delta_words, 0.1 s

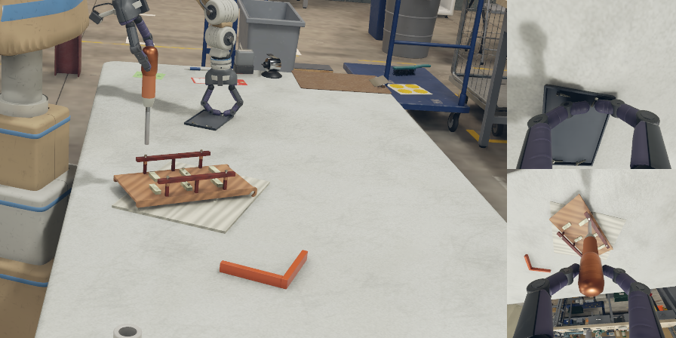R -184 451 1756, 40 91 -1, 13 -4 99, 29, tips 0 -24 145, 0 21 146. L -23 740 2315, 10 100 0, 99 -10 -6, 6, tips 0 13 129, 0 -10 128. Base. Camera 739, 3 36 93, 100 -9 0

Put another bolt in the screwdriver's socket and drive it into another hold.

R up 1 close 15t500524490i500467484 L left 1 down 2 away 1 tipaway 0 close 3t500496499i500503501 B500500500
